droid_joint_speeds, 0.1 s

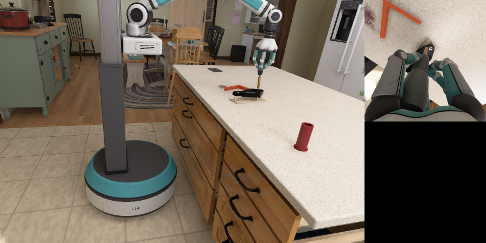R joints 21 52 65 0 65 72, 687 -243 937, -3 1 -100, -6 -100 -1, 22, tips 0 -28 148, 8 8 137, -1 13 139, -11 11 143, -20 3 144. Torso joints 680. Base. Camera -62 -1406 1184, 24 88 -41, 97 -24 6

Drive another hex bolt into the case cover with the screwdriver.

[-0.01, 0.01, 0.01, 0.00, -0.02, 0.01, 0.96, 0.010, -0.036, 0.041, 0.010, 0.005, 0.009, 0.010, 0.015, 0.007, -0.001, 0.013, 0.008, -0.010, 0.185, -0.029, -0.001, 0.000, 0.000, 0.00]
